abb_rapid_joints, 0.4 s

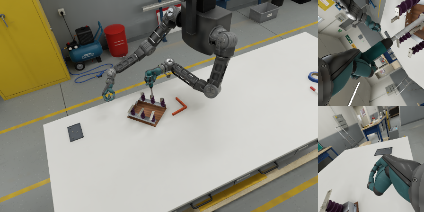R joints 37 19 -20 49 80 -47 2, 700 -190 120, 1 81 -58, 99 -8 -10, 0, tips 18 39 106, 20 50 107, 7 44 70, -10 41 62. L joints 19 11 -67 113 -59 -78 -19, 485 5 295, 76 64 -6, -64 77 2, 0, tips 36 -63 103, 20 -36 71, 5 -35 70, -9 -31 64. Torso joints 427. Base. Camera 1076 1100 1340, -36 -60 -71, -81 58 -8
T_ROB_R: MoveAbsJ [36.8,19.0,-19.8,49.1,80.4,-46.5,2.0], vmax, fine, tool0;
T_ROB_R: g_MoveTo 0.0;
T_ROB_R: Set_thumb [17.9,38.9,105.7];
T_ROB_R: Set_index [20.1,49.9,107.4];
T_ROB_R: Set_middle [6.7,43.7,69.7];
T_ROB_R: Set_ring [-9.8,40.6,62.2];
T_ROB_L: MoveAbsJ [19.4,11.4,-66.6,112.5,-58.5,-77.9,-18.6], vmax, fine, tool0;
T_ROB_L: g_MoveTo 0.0;
T_ROB_L: Set_thumb [35.9,-63.2,103.1];
T_ROB_L: Set_index [19.8,-35.8,70.6];
T_ROB_L: Set_middle [5.2,-34.6,70.4];
T_ROB_L: Set_ring [-9.1,-31.5,63.7];
Set_torso [426.8];
Set_base [0.0,0.0,0.0];

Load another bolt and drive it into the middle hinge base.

T_ROB_R: MoveAbsJ [36.9,18.9,-19.8,48.9,80.5,-46.5,1.9], vmax, fine, tool0;
T_ROB_R: g_MoveTo 0.1;
T_ROB_R: Set_thumb [17.7,39.7,105.2];
T_ROB_R: Set_index [19.8,48.9,106.8];
T_ROB_R: Set_middle [6.7,43.7,69.8];
T_ROB_R: Set_ring [-9.8,40.5,62.2];
T_ROB_L: MoveAbsJ [19.7,11.4,-66.3,113.0,-58.4,-78.0,-19.4], vmax, fine, tool0;
T_ROB_L: Set_thumb [34.6,-65.4,102.0];
T_ROB_L: Set_index [19.9,-43.8,55.6];
T_ROB_L: Set_middle [5.7,-45.7,59.0];
T_ROB_L: Set_ring [-10.0,-40.7,53.2];
Set_base [-0.1,-0.1,0.0];
